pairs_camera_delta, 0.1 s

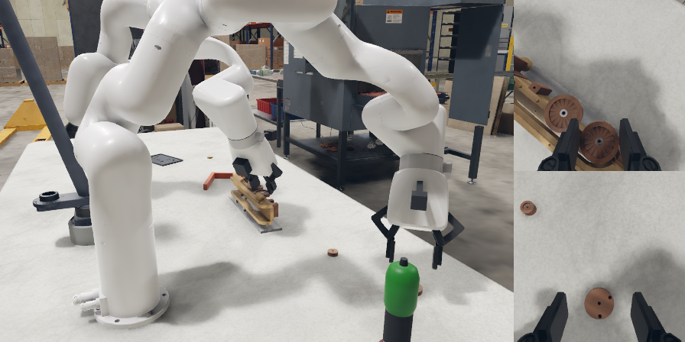R 278 149 769, -16 97 -20, -94 -8 34, 65. L 14 30 1103, 28 70 65, 84 15 -52, 41. Camera 1201, -1 -96 -29

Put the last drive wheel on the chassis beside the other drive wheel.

R: position x=+0 y=+0 z=+0 | L: position x=+0 y=+0 z=+0 rotation rx=+0.0 ry=-0.5 rz=-0.2 grip=+14
